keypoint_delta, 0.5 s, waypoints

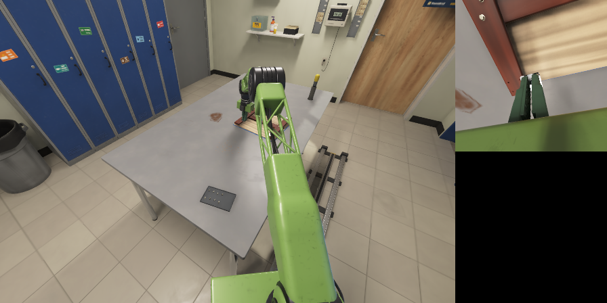R 119 701 1109, 0 100 -1, 78 0 -62, 6. Base. Head -5 42. Camera 748, 0 67 74, 100 0 0

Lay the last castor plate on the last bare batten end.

R500501501504501497495501504 B500500500 E501500
